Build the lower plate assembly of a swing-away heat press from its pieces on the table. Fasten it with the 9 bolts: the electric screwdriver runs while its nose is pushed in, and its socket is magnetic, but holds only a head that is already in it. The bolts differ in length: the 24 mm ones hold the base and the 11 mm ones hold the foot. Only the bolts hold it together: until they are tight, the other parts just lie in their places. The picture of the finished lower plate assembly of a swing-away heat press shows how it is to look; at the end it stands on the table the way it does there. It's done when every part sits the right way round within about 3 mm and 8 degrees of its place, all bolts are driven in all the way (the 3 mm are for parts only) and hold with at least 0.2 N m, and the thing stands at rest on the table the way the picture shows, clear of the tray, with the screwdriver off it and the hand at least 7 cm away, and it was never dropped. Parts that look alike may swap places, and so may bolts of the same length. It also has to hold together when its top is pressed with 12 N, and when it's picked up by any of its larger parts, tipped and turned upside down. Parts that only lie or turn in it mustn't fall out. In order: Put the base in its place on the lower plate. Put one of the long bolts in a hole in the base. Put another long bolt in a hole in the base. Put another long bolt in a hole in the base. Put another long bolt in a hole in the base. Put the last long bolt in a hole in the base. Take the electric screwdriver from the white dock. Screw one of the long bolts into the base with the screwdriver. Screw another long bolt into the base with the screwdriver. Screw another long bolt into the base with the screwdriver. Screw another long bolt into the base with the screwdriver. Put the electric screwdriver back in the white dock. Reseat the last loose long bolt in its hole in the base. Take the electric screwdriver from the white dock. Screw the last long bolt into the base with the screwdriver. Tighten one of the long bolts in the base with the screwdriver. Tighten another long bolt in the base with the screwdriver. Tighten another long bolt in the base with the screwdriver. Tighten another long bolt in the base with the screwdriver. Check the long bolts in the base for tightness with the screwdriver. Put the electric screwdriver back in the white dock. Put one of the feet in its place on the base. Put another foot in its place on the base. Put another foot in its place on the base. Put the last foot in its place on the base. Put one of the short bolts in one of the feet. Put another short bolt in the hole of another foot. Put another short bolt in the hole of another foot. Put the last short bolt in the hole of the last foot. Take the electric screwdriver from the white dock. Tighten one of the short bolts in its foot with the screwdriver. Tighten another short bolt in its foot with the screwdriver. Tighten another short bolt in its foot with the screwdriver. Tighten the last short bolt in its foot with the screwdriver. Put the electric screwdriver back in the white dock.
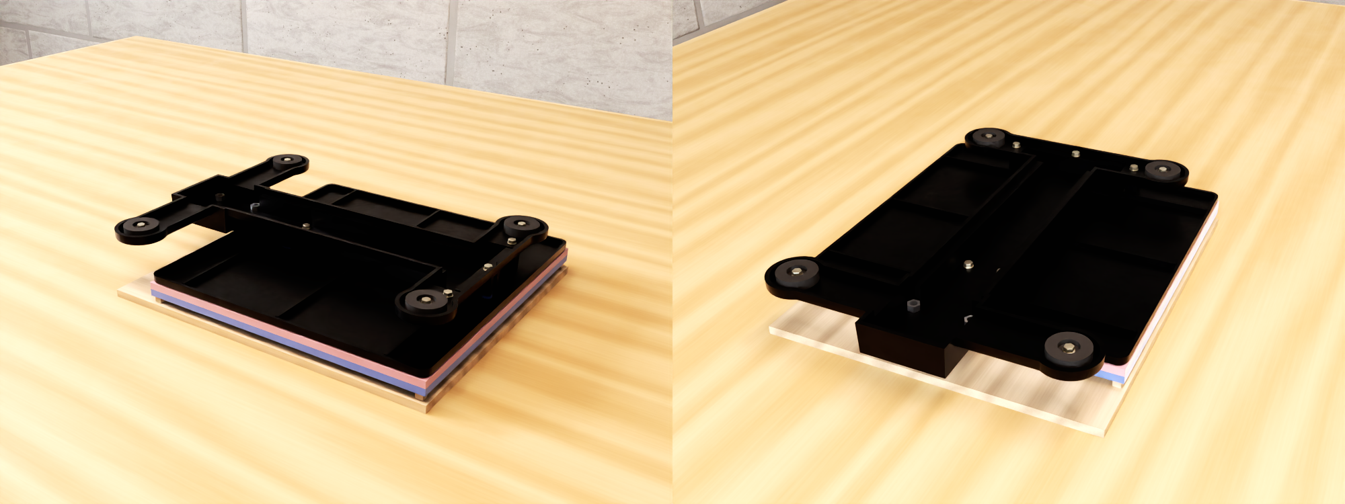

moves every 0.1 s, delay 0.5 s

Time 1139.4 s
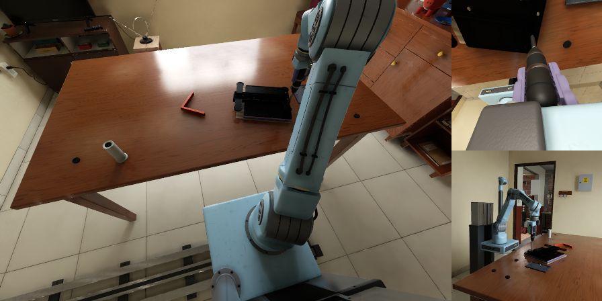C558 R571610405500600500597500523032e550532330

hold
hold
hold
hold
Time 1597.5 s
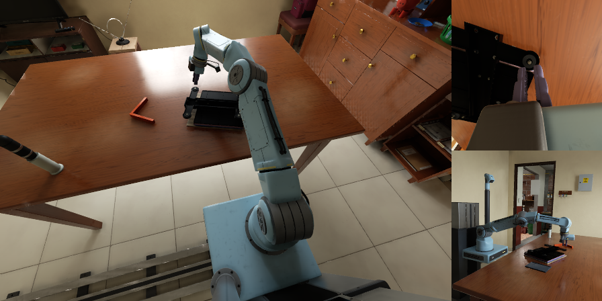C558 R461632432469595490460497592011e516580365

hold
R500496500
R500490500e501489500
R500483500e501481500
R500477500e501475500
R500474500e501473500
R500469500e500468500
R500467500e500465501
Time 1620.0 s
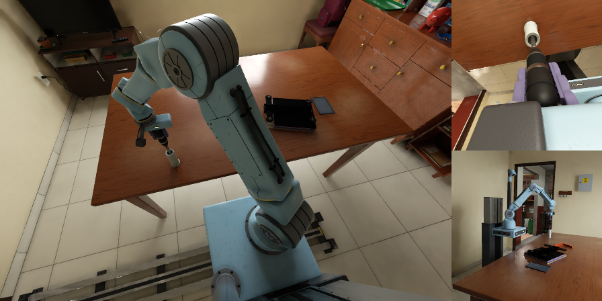C558 R432629349501600500597499523033e491534313

R539506535
R540505535
R539505535
R539505535
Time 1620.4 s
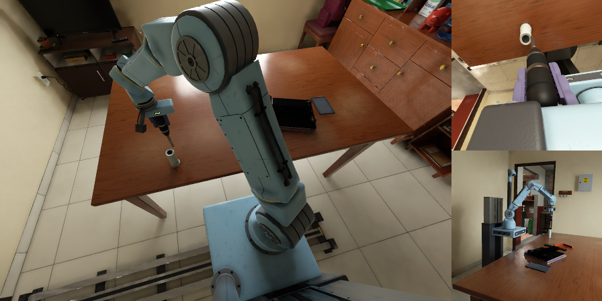C557 R440620357501600500597499523033e499531315

R540505536
R540505536
R538505535
R539505535
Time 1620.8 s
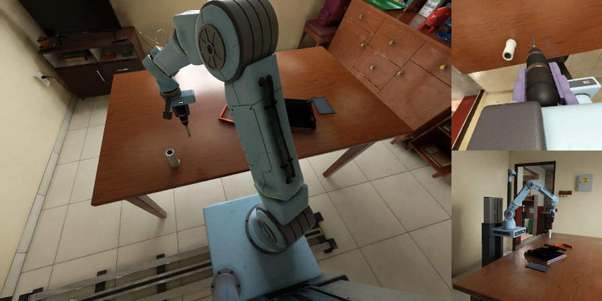C558 R457623372501600500597499523033e506531321

R540505535
R540506535
R539506536
R539506536
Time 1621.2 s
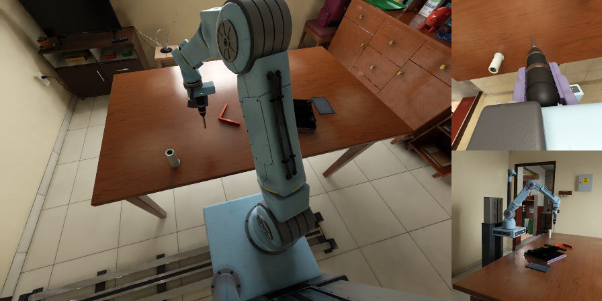C558 R474625387501600500597499524033e513534329

R540505535
R541506535
R540506536
R539506536
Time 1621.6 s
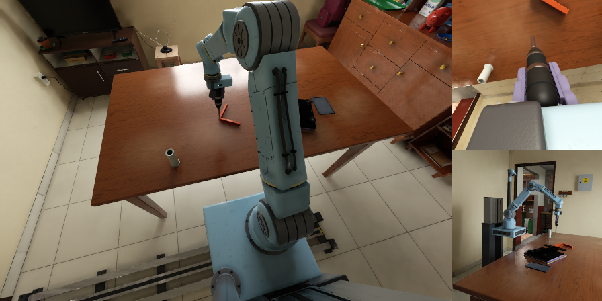C558 R492628403501600500597499523033e519539338

R538505535
R539505535501500501500
R539506534
R538505533
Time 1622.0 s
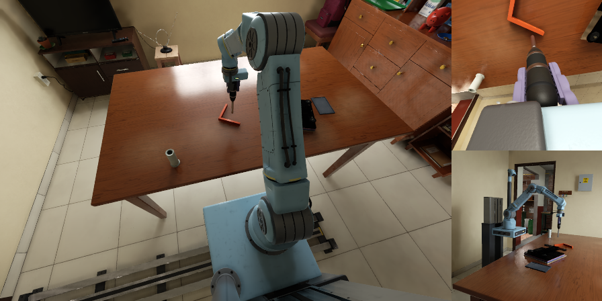C558 R509631418501600500597499523033e527547347

R533504531
R525503523
R516502515
R508500507
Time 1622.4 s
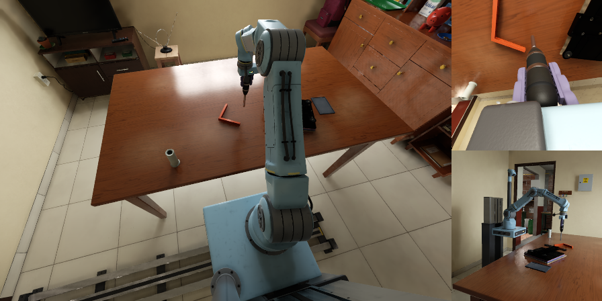C558 R528634435500600500597500524033e535559357

R504499503
hold
hold
hold
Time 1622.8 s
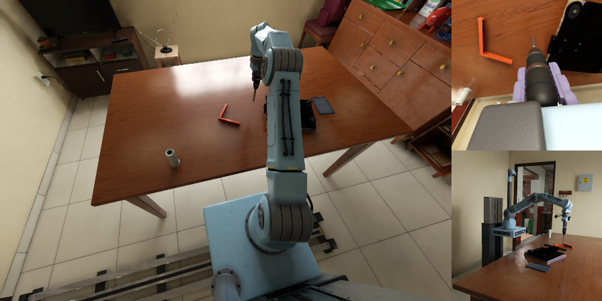C558 R539636445500600500597500524033e540573364

hold
hold
hold
hold
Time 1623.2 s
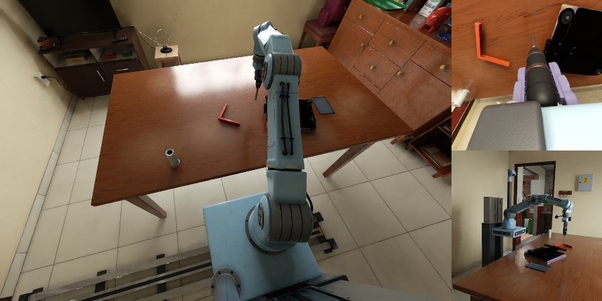C558 R540636446500600501597500524033e540574365

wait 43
R500495500
R500490500
R500481500
R500475500
R500478500
R500485500
R500492500
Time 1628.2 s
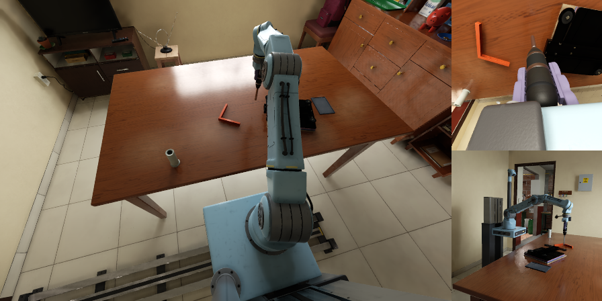C558 R540635446500600500597500524033e540573365

hold
R500498499
hold
hold
